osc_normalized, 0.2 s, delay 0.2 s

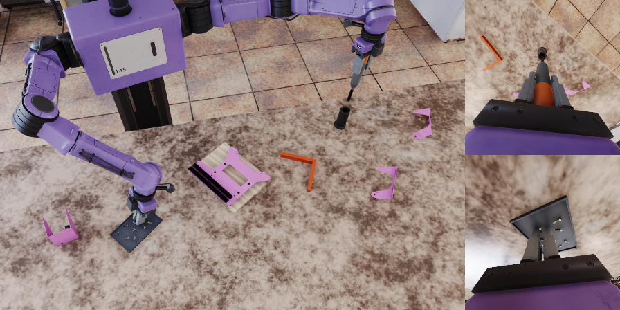R 521 -171 779, 7 -34 -94, 98 20 0, 11. L 447 671 1061, 0 1 -100, -19 98 1, 30. Base. Camera 1151 -114 1932, -52 23 -82, 41 91 0

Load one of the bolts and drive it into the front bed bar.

[-0.001, -0.003, 0.000, 0.000, 0.000, 0.000, 0.98, 0.000, 0.000, 0.000, 0.000, 0.000, 0.000, 0.57, 0.000, 0.000, 0.000]
